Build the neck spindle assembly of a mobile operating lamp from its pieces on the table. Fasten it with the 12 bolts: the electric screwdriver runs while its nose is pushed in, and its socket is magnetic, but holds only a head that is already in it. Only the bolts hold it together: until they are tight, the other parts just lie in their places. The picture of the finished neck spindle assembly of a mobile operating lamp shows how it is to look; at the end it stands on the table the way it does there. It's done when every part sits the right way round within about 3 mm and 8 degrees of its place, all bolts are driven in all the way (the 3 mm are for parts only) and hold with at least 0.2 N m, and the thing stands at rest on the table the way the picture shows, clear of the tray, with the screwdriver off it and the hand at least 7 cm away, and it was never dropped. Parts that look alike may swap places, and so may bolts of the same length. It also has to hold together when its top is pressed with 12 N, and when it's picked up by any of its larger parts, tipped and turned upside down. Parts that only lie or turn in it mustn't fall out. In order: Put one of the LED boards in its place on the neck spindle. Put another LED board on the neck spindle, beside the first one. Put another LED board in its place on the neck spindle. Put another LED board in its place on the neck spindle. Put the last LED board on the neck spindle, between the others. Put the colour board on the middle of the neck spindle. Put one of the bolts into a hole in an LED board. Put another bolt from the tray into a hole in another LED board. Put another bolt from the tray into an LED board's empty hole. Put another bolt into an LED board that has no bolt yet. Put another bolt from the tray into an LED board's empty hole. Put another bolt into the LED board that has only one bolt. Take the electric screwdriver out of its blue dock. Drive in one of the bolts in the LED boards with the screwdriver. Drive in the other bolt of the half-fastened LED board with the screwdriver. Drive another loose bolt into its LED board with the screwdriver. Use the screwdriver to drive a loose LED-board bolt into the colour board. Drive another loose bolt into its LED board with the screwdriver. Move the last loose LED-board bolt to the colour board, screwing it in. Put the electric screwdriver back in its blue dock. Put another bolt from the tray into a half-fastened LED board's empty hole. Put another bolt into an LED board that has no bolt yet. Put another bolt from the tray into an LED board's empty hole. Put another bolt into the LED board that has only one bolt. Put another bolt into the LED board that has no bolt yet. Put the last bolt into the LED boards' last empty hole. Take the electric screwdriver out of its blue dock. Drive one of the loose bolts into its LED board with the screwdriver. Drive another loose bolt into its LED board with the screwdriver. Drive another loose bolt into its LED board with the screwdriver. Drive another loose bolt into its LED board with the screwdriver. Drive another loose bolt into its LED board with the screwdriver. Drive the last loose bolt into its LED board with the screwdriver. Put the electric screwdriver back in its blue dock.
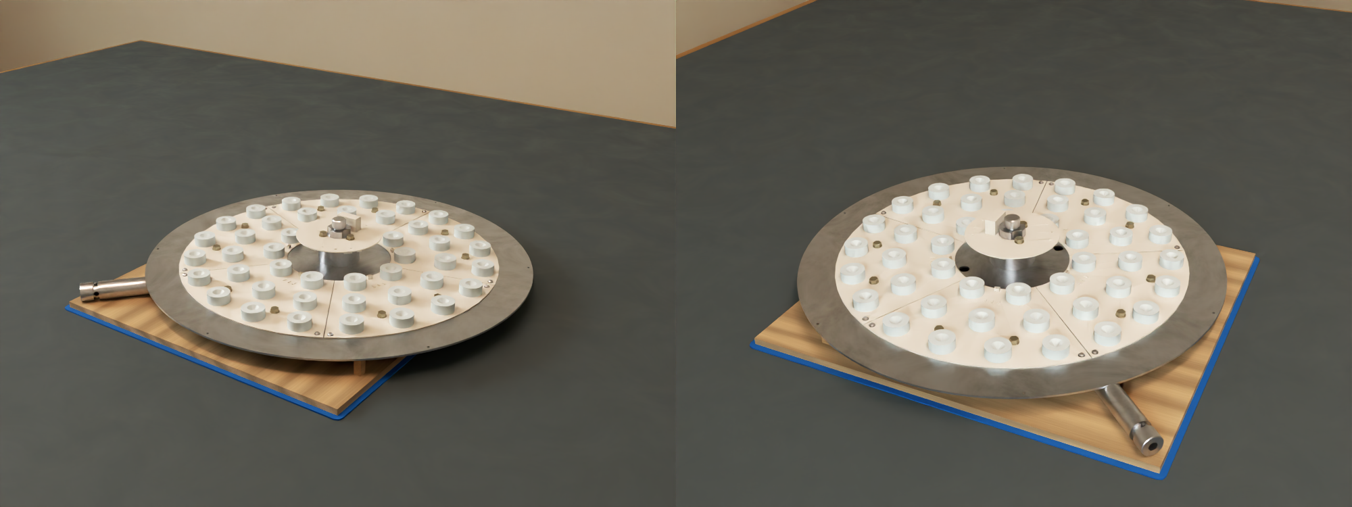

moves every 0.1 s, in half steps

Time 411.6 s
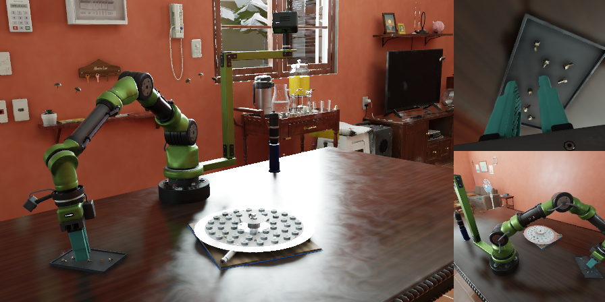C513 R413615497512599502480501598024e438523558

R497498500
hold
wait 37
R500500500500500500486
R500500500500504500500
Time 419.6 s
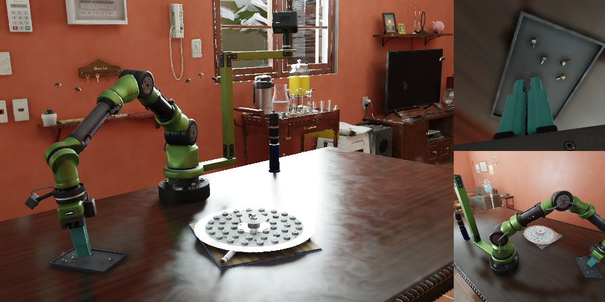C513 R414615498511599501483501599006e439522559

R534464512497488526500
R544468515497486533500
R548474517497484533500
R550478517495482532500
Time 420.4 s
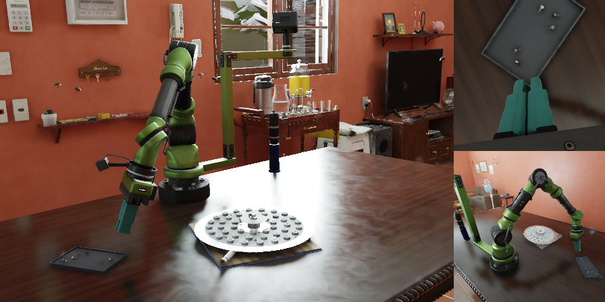C513 R437603506464592488458495590006e469505572

R567488525491480531500
R569488529489478530500
R571490530488476529500
R573494527485476526500
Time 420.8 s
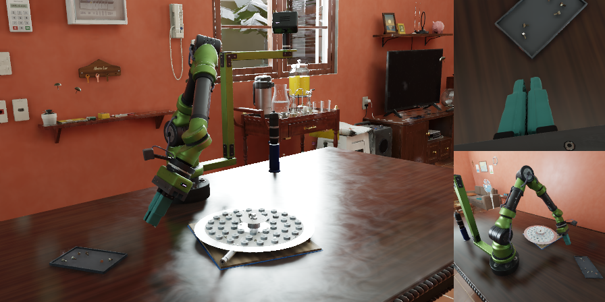C513 R452601512448581473444492582006e485502583

R575494524484476523500
R574496525483476522500
R573500527480476520500
R572502528476474517500e578524569
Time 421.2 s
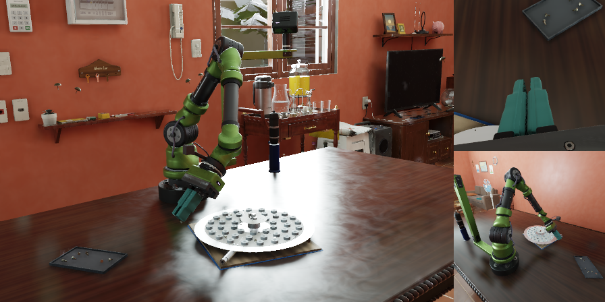C513 R468601518443567452431493572006e500503595

R571502530476474514500
R566506529476476514500
R561512525476476511500
R554516522477478510500
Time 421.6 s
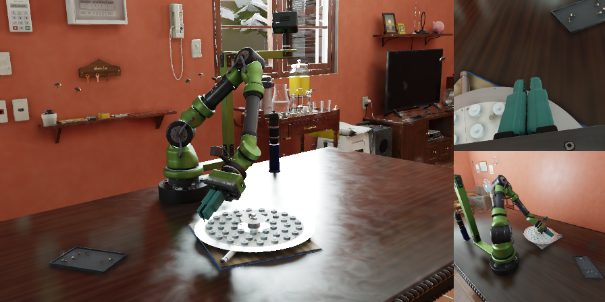C513 R482602524449550431419497558006e516512611

R545518520479482507500e551556555
R530522513486488504500e532540528
R517524508492494501500e518526504
R498498499500500500500e498498499
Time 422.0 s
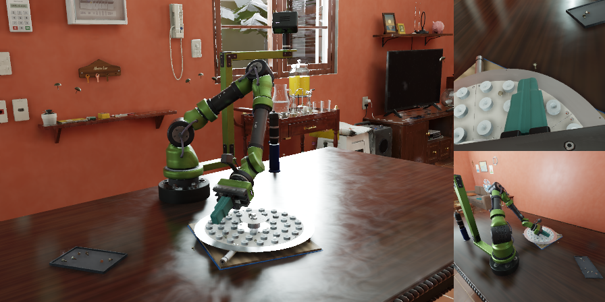C513 R488607526453542423415499552000e525522619

hold
hold
hold
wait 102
R498492499503500500500
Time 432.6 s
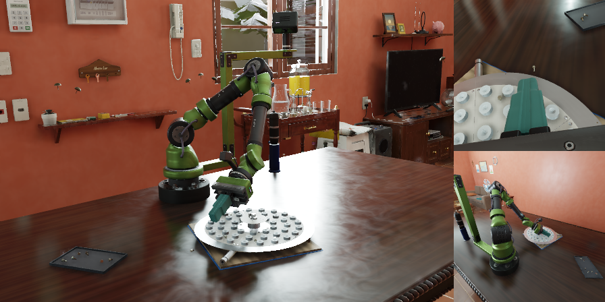C513 R487605526452543424415499553000e523520619

R498480496505500497500e467458484
R495472491512500491524
R490474484518502486500
R488480480525502484500
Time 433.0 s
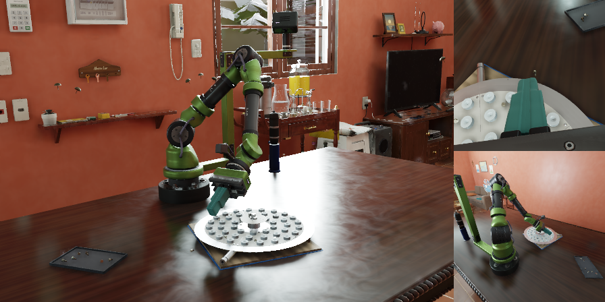C513 R486600524455552428415499553003e513509614

R489488479529500482500
R486494479530500481500
R486498479529500479500
R483502479529500479500
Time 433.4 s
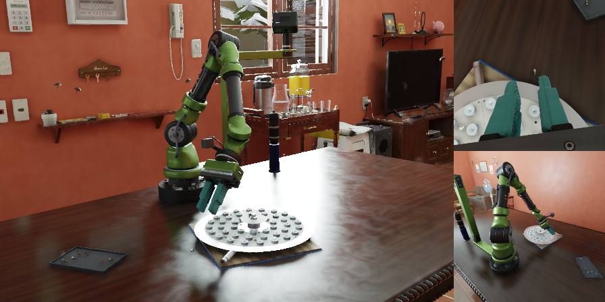C513 R483598520462571440415500553024e495498603

R485504478532500479500
R486506479532500479500
R483508479530500481500
R483512479530500481500
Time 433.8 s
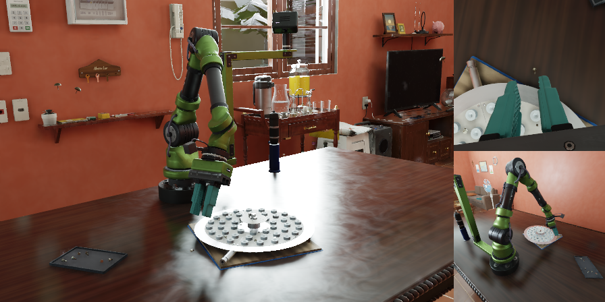C513 R479599514476589461416501554024e481496593

R484516482532500479500
R485518483532500479500
R485518483532500479500
R484522482532500479500
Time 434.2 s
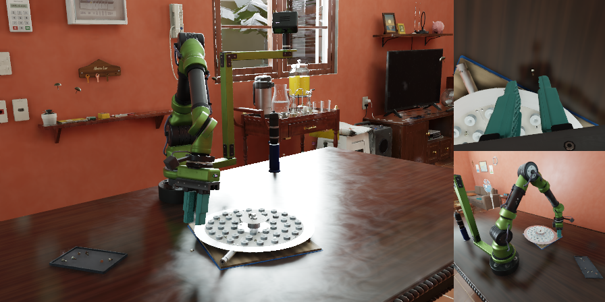C513 R476603510490598483416501555024e473499581

R482526481530500481500
R482530484529500482500
R486534486525500484500
R491536488517500488500
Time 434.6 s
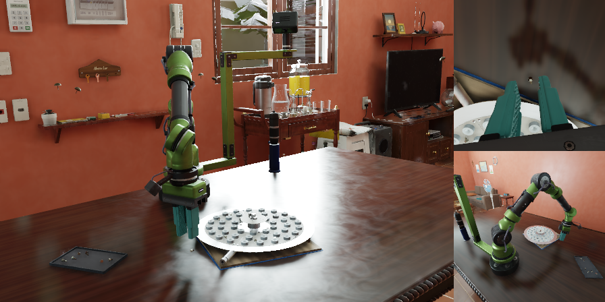C513 R473609506504600505417500555024e467508567

R493536492511500493500e480530467
R495526496505500497500
R498512499
hold
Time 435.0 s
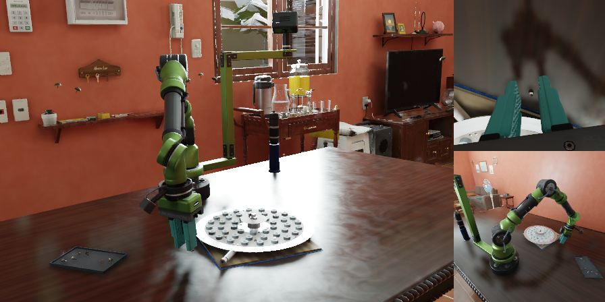C513 R472615505507599510416500555024e464513563

hold
hold
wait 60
R500500500500502500487
R500504503
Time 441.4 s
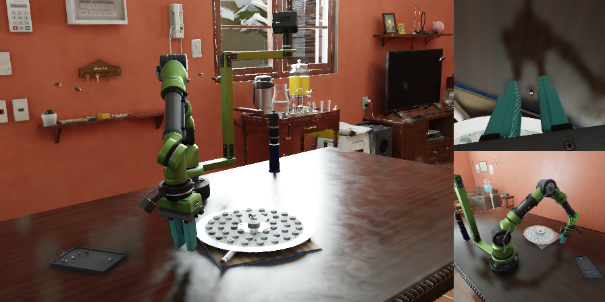C513 R472615505507599510417500556024e464513563

R503510505500504500500
R503512505500504500500
R502510504500504500500
R500508503
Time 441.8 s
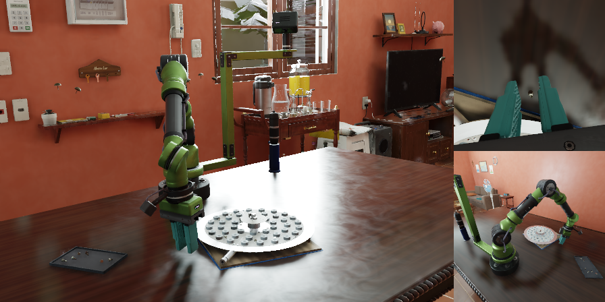C513 R472617506508599510418501558024e464513562

R502508501
R502508501
R502508501
R500506500
